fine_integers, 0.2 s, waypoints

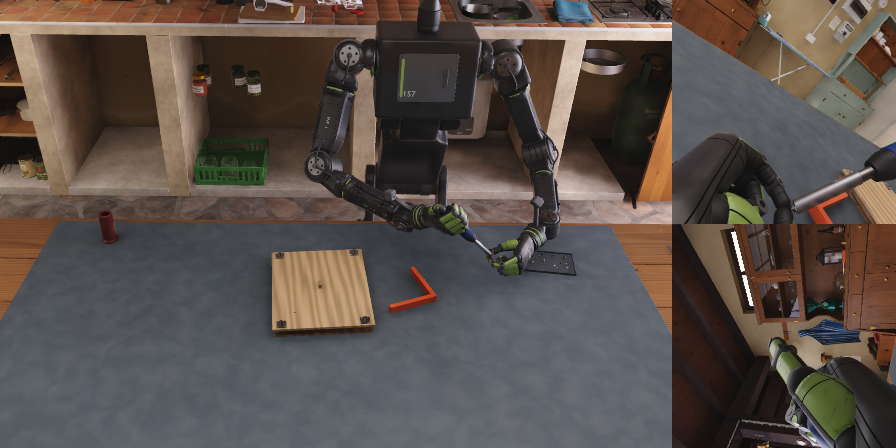R 498 67 287, 9 71 70, 99 -3 -10, 0, tips 65 95 80, 22 46 73, 5 45 74, -12 42 73, -29 45 71. L 472 149 80, 7 -96 -26, -100 -7 -1, 0, tips 17 -39 106, 19 -52 108, 6 -43 70, -10 -41 62, -21 -40 56. Base. Camera 1916 -252 1201, -82 0 -57, 0 100 1
49792,6703,28710,-7011,-5385,-14714,0,6486,9533,7990,2239,4601,7309,497,4506,7373,-1170,4249,7314,-2891,4463,7085,47189,14894,8004,14584,-13615,11287,0,1692,-3916,10604,1905,-5183,10803,641,-4324,6998,-955,-4105,6171,-2107,-4016,5578,0,0,0

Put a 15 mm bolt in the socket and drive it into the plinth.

49828,6749,28787,-7021,-5375,-14707,0,6439,9541,7930,2282,4634,7007,510,4537,6903,-1177,4236,6976,-2899,4492,6995,47169,15164,7472,14577,-13607,11285,0,1753,-4046,10527,1902,-5018,10702,631,-4329,7048,-959,-4109,6149,-2068,-3967,5620,-7,-1,0
